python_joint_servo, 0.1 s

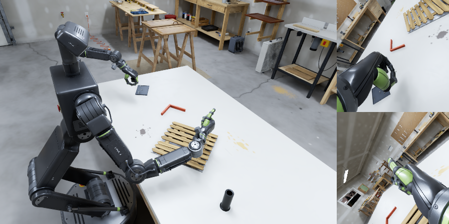R joints 20 32 1 80 122 -43 4, 585 -269 242, 25 96 11, 95 -26 15, 0, tips 68 94 79, 22 36 67, 6 32 58, -11 29 55, -27 36 68. L joints 76 85 -80 125 83 -50 6, 402 291 172, 0 0 -100, -82 58 0, 0, tips 18 -40 106, 19 -52 108, 7 -44 69, -10 -41 61, -22 -40 56. Torso joints 395. Base. Camera -54 -1002 942, 41 70 -59, 88 -48 4
right.servo_j([0.347, 0.555, 0.019, 1.403, 2.129, -0.759, 0.069])
right.gripper.move(0.000)
right.move_thumb(0.068, 0.094, 0.079)
right.move_index(0.022, 0.036, 0.067)
right.move_middle(0.006, 0.032, 0.058)
right.move_ring(-0.011, 0.029, 0.055)
right.move_little(-0.027, 0.036, 0.068)
left.servo_j([1.327, 1.487, -1.405, 2.176, 1.449, -0.875, 0.099])
left.gripper.move(0.000)
left.move_thumb(0.018, -0.040, 0.106)
left.move_index(0.019, -0.052, 0.108)
left.move_middle(0.007, -0.044, 0.069)
left.move_ring(-0.010, -0.041, 0.061)
left.move_little(-0.022, -0.040, 0.056)
torso.move(0.395)
base.move(0.000, 0.000, 0.000)

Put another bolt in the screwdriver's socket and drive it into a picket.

right.servo_j([0.347, 0.554, 0.018, 1.400, 2.127, -0.762, 0.064])
right.move_thumb(0.065, 0.095, 0.079)
right.move_index(0.023, 0.037, 0.063)
right.move_middle(0.005, 0.036, 0.056)
right.move_ring(-0.012, 0.031, 0.051)
right.move_little(-0.028, 0.037, 0.066)
left.servo_j([1.327, 1.488, -1.405, 2.177, 1.448, -0.874, 0.100])
left.move_thumb(0.018, -0.041, 0.105)
left.move_index(0.019, -0.051, 0.107)
left.move_ring(-0.011, -0.041, 0.060)
left.move_little(-0.021, -0.040, 0.055)
